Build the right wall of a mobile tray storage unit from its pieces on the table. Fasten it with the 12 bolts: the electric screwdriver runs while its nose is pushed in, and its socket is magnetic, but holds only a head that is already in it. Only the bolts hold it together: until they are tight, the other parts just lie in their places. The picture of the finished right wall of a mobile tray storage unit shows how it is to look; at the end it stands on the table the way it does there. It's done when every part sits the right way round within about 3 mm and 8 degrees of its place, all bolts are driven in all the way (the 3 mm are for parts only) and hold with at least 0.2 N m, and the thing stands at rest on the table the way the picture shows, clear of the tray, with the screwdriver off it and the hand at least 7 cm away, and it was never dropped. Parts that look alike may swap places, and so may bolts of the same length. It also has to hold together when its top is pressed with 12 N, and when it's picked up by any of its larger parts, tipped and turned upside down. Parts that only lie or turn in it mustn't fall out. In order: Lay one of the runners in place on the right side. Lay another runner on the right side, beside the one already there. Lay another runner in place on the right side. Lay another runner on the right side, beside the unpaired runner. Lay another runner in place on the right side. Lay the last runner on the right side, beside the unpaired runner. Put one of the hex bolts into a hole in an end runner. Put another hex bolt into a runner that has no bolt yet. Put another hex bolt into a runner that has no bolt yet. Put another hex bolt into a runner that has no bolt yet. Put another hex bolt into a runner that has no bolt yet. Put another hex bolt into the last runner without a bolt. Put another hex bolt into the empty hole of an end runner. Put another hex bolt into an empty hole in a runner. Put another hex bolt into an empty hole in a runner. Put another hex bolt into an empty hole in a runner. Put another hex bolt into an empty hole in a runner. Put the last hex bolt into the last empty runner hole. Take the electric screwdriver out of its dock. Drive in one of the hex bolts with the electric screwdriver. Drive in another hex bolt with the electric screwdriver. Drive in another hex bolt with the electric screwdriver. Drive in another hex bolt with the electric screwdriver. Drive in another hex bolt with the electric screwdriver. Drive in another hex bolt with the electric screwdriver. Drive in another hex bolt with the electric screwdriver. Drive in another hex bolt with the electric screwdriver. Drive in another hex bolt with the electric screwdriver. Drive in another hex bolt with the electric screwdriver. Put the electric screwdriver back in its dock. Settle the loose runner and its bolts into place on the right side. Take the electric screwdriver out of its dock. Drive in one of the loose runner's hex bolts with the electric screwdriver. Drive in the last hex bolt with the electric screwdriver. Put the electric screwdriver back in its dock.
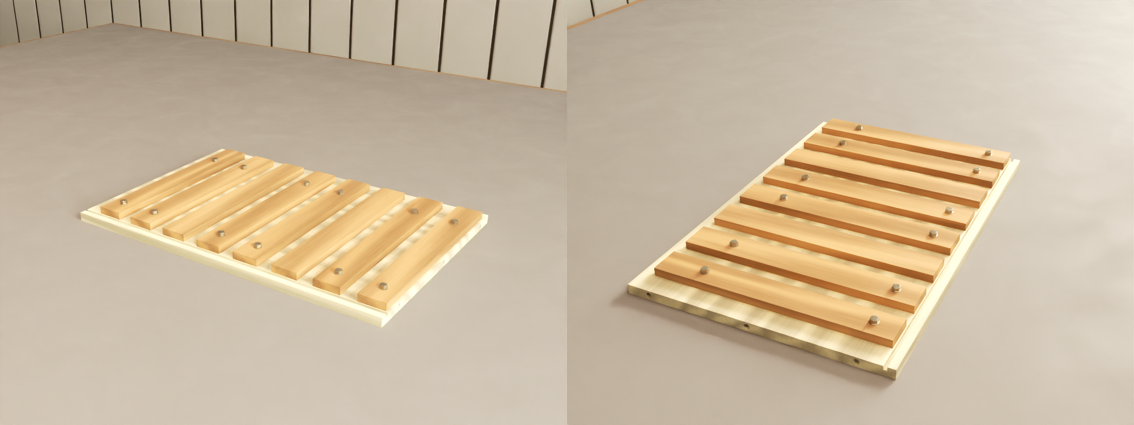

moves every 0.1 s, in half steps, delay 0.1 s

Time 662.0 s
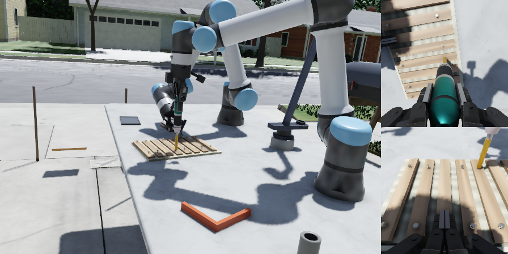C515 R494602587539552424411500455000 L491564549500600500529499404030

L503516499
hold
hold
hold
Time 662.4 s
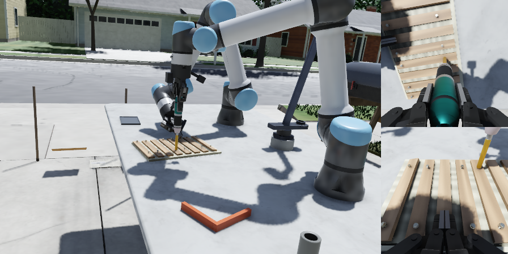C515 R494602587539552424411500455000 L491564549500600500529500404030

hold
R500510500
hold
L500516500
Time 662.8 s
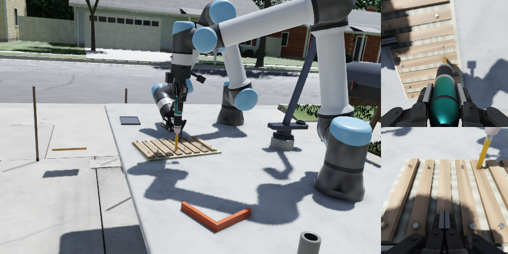C515 R494602587539552424411500455000 L491564549500600500529500404030

R500512500
hold
hold
hold
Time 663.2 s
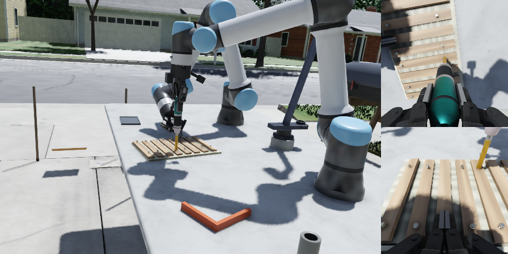C515 R494602587539552424411500455000 L491564549500600500529500404030

hold
hold
hold
hold
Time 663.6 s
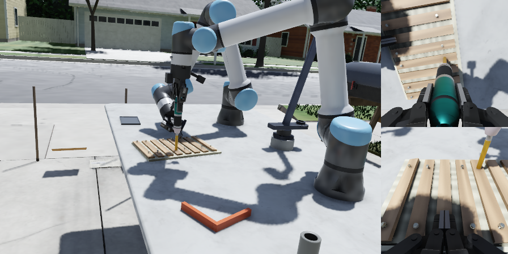C515 R494602587539552424411500455000 L491564549500600500529500404030

hold
L502516501
hold
hold
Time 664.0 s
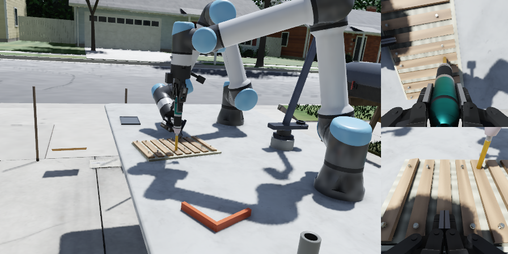C515 R494602587539552424411500455000 L491564549500600499529499404030

hold
hold
hold
hold
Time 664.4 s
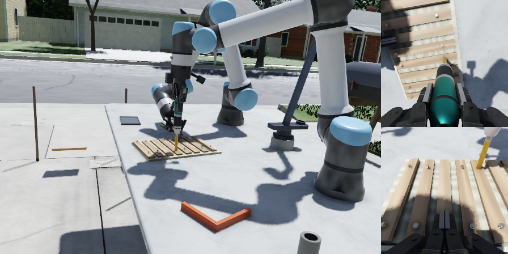C515 R494602587539552424411500455000 L491564549500600499529499404030

hold
hold
hold
hold
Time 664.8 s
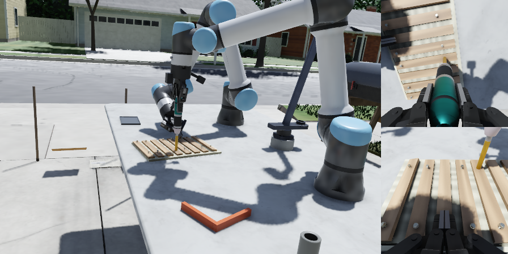C515 R494602587539552424411500455000 L491564549500600499529499404030

hold
hold
hold
hold
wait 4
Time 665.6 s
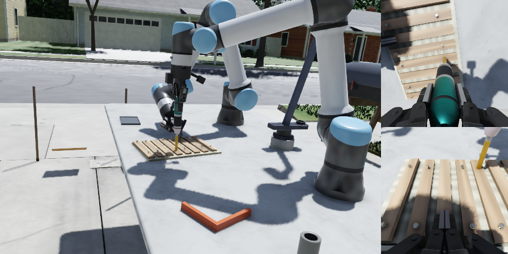C515 R494602587539552424411500455000 L491564549500600499529499404030

hold
hold
hold
hold
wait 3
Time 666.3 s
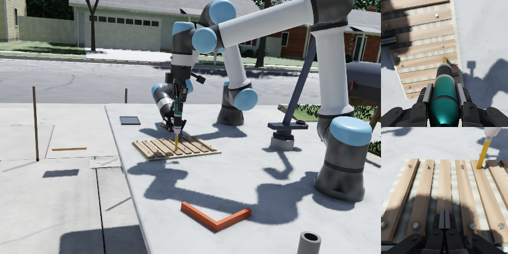C515 R494602587539552424411500455000 L491564549500600499529499404030

hold
hold
hold
hold
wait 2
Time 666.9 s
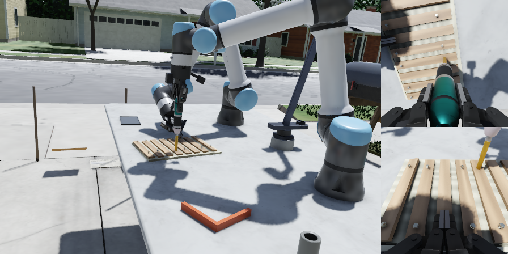C515 R494602587539552424411500455000 L491564549500600499529499404030

hold
hold
hold
hold
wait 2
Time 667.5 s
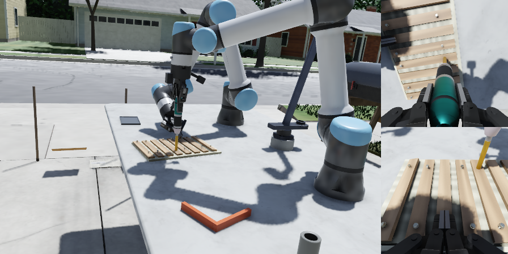C515 R494602587539552424411500455000 L491564549500600499529499404030

L501510498
L500504500
L502496501
L502490501
L503486499
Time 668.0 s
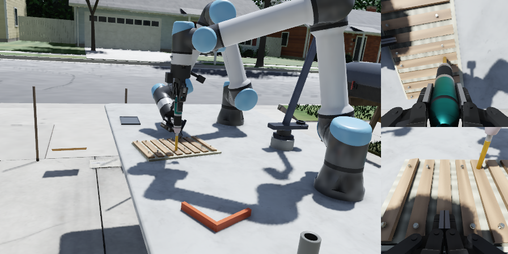C515 R494602587539552424411500455000 L491563549500600500529499404030

L500478500
R500510500 L507476504
L517484507
L525490512
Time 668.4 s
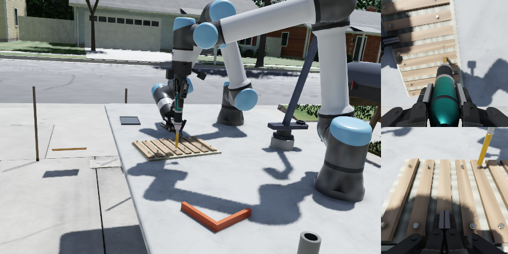C515 R494602587539552424411500455000 L492560550500600500529500404030

L531498516
R500512500 L527500513
L520500511
L514500509
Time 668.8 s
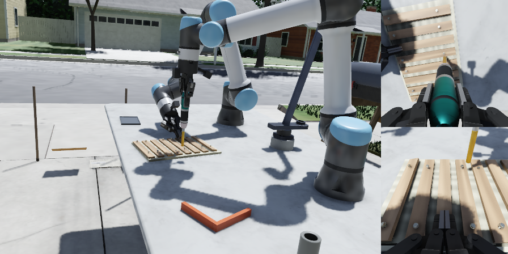C515 R494602587539552424411500455000 L498559552500600500529500404030

L509500505
L504498501
hold
hold
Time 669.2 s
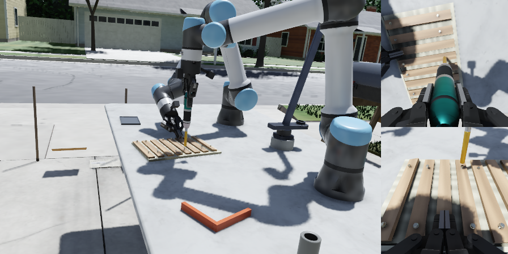C515 R494602587539552424411500455000 L500560554500600500529500404030

hold
hold
hold
hold
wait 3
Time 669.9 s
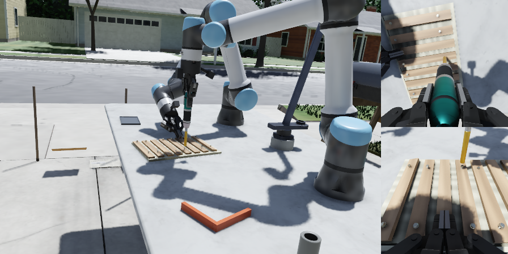C515 R494602587539552424411500455000 L500559554500600500529500404030

hold
hold
hold
hold
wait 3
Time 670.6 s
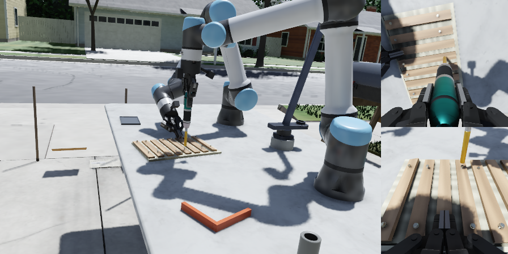C515 R494602587539552424411500455000 L500559554500600500529500404030

hold
hold
hold
hold
hold
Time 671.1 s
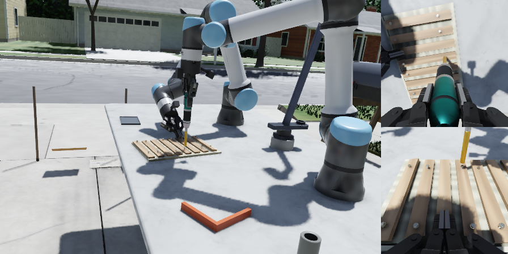C515 R494602587539552424411500455000 L500559554500600500529500404030

hold
hold
hold
hold
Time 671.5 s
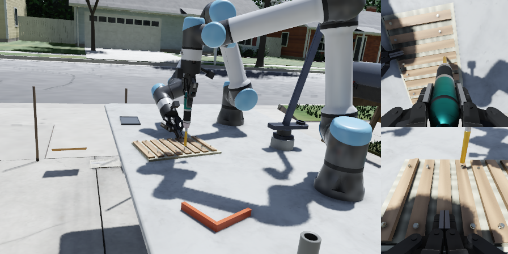C515 R494602587539552424411500455000 L500559554500600500529500404030

hold
hold
hold
hold
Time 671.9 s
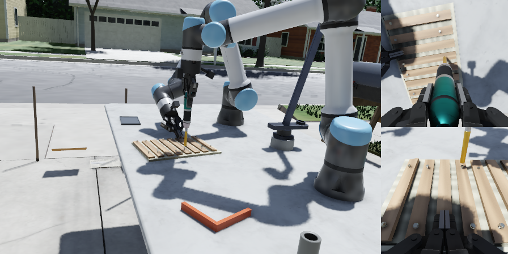C515 R494602587539552424411500455000 L500559554500600500529500404030

hold
hold
hold
hold
hold
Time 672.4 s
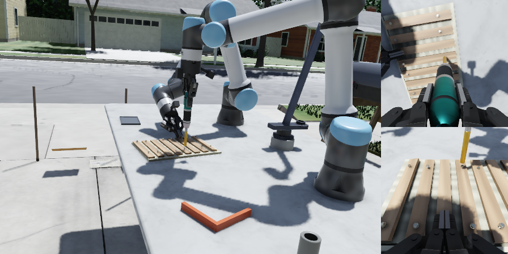C515 R494602587539552424411500455000 L500559554500600500529500404030

hold
hold
hold
hold
hold
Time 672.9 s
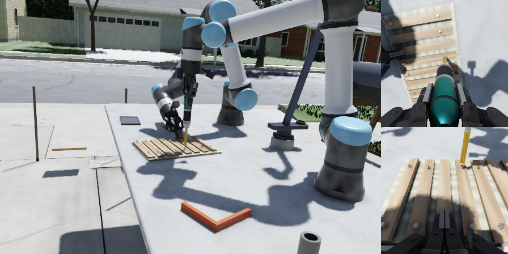C515 R494602587539552424411500455000 L500559554500600500529500404030

hold
hold
hold
hold
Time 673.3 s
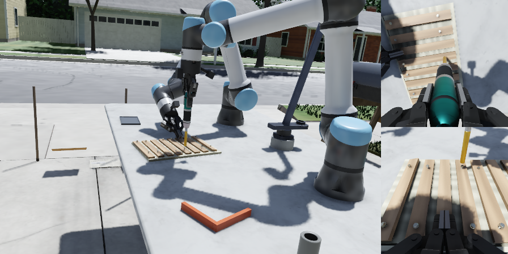C515 R494602587539552424411500455000 L500559554500600500529500404030

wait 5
L500500500
L500506500
L500512500
L500514500
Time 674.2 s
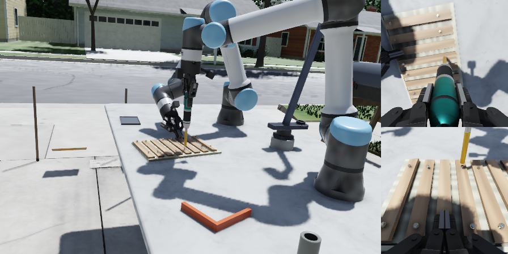C515 R494602587539552424411500455000 L500560554500600500529500404030

L500514500
L500518500
L500518500
L502516501
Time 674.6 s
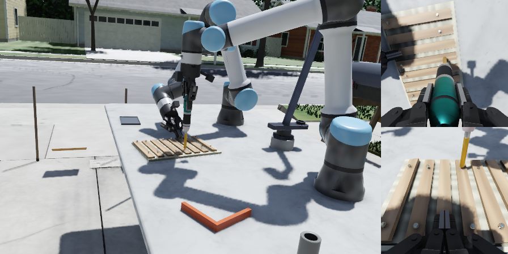C515 R494602587539552424411500455000 L500563554500600500529500404030

L502516501
hold
L503518499
L503516499
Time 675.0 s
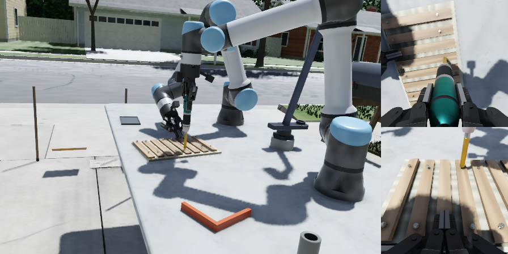C515 R494602587539552424411500455000 L500563554500600499529499404030

hold
hold
hold
hold
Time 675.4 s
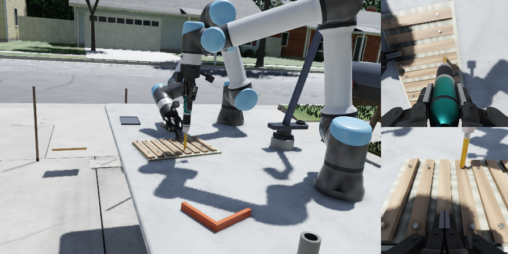C515 R494602587539552424411500455000 L500563554500600500529500404030

L502516501
hold
hold
hold
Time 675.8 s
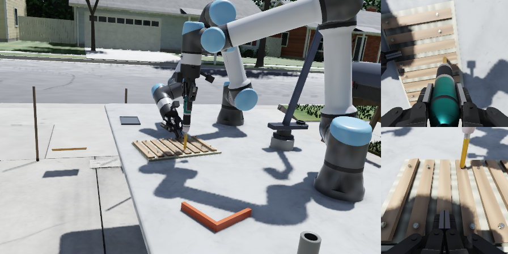C515 R494602587539552424411500455000 L500563554500600499529499404030

hold
hold
L500516500
hold
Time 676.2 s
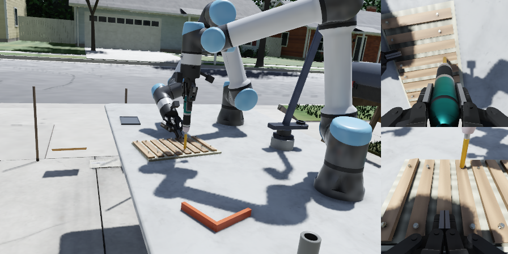C515 R494602587539552424411500455000 L500563554500600499529499404030

hold
hold
hold
hold
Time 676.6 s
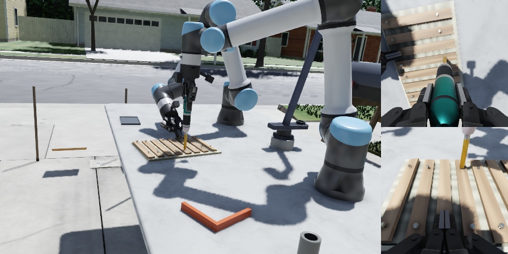C515 R494602587539552424411500455000 L500564554500600499529499404030

L503516499
hold
hold
hold
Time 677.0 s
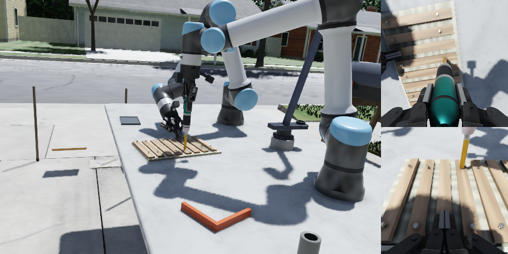C515 R494602587539552424411500455000 L500564554500600500529500404030

hold
hold
hold
hold
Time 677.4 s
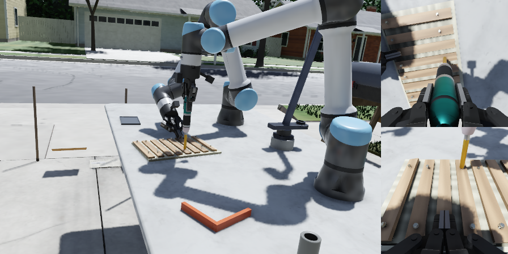C515 R494602587539552424411500455000 L500564554500600500529500404030

hold
L502516501
hold
hold
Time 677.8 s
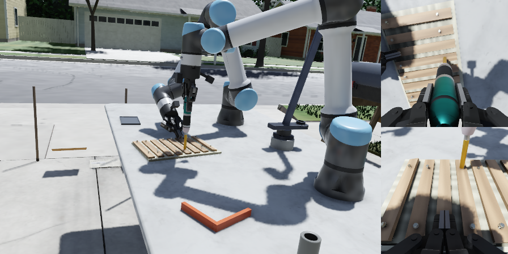C515 R494602587539552424411500455000 L500564554500600500529500404030

hold
hold
hold
hold
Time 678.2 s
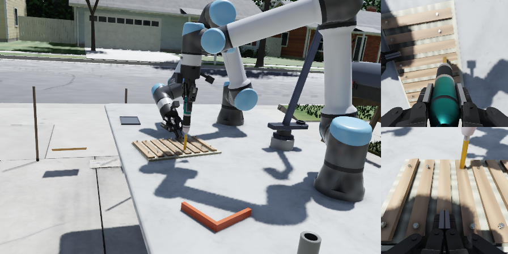C515 R494602587539552424411500455000 L500564554500600499529500404030

hold
L500516500
hold
hold
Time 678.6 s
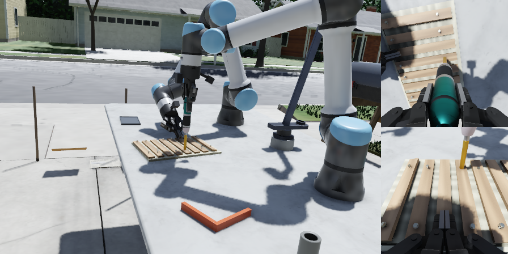C515 R494602587539552424411500455000 L500564554500600499529499404030

hold
hold
hold
hold
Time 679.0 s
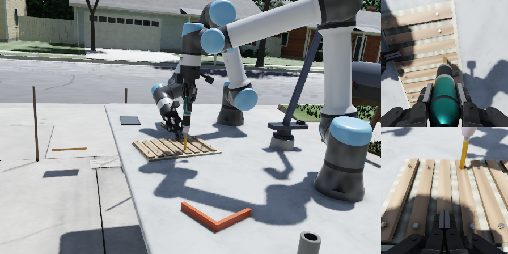C515 R494602587539552424411500455000 L500564554500600499529499404030

hold
hold
hold
hold
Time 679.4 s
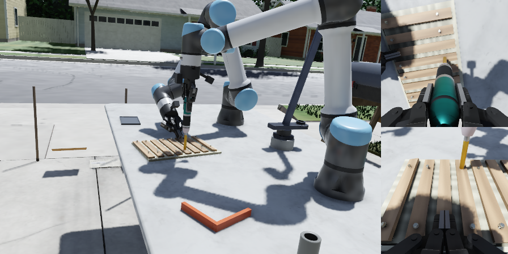C515 R494602587539552424411500455000 L500564554500600499529499404030

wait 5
L502510501
L503504499
L500496500
L500490500
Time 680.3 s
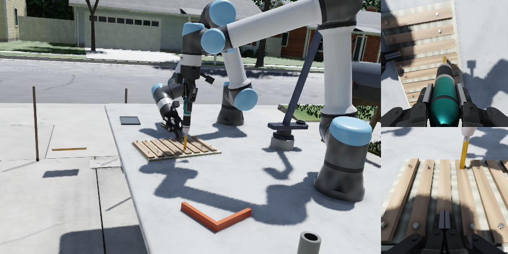C515 R494602587539552424411500455000 L500564554500600500529500404030

L502486501
L504478501
R500510500 L511476506
L522484511
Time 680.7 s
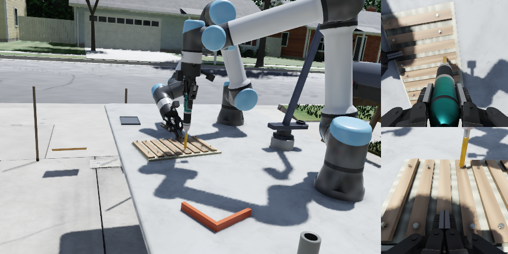C515 R494602587539552424411500455000 L500561554500600500529500404030

L539492521
R500512500 L554498528
L555498526
L546500521
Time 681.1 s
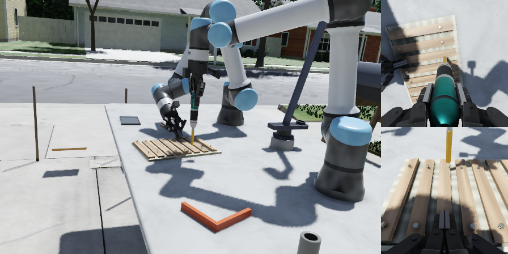C515 R494602587539552424411500455000 L508559558500600500529500404030

L532500517
L522500511
L515498507
L510498503
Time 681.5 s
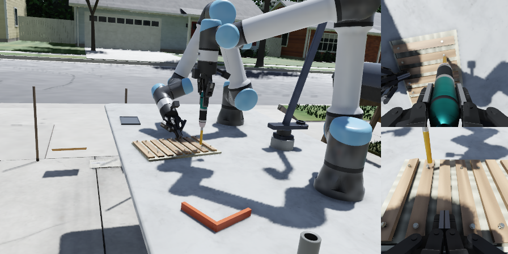C515 R494602587539552424411500455000 L516560562500600500529500404030

hold
hold
hold
hold
hold
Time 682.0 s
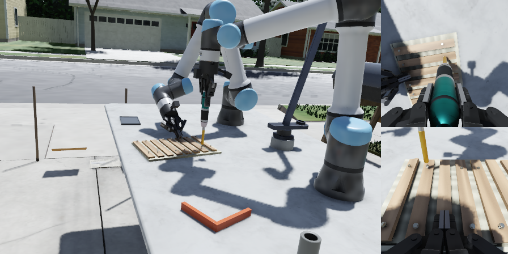C515 R494602587539552424411500455000 L517559562500600500529500404030

hold
hold
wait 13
L499500502
L499506504
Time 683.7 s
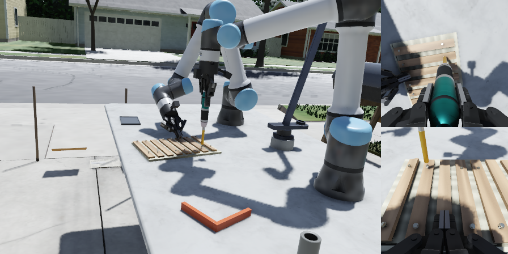C515 R494602587539552424411500455000 L517559562500600500529500404030

L497512503
L497514501
L500514500
L500518500
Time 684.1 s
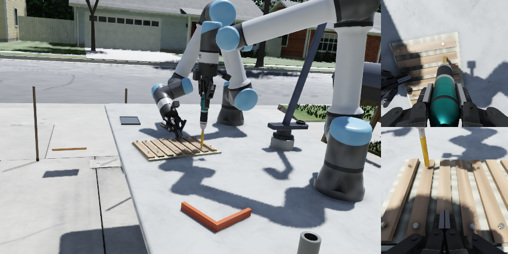C515 R494602587539552424411500455000 L517562563500600500529500404030

L500520500502500501500
L500516500
L502516501
hold
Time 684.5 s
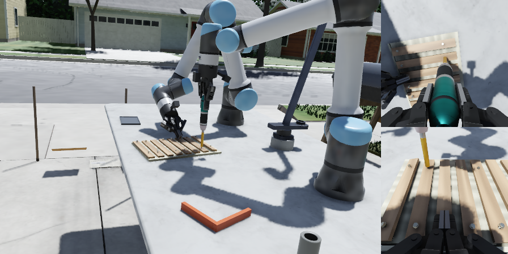C515 R494602587539552424411500455000 L517563562500600499529499404030

hold
hold
hold
hold
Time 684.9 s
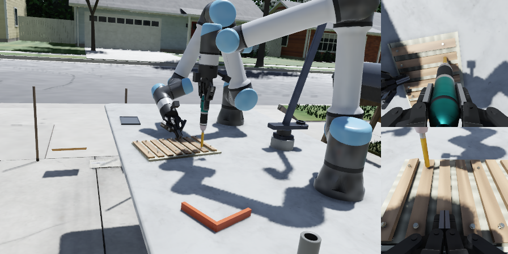C515 R494602587539552424411500455000 L517563562500600499529499404030

hold
hold
hold
hold
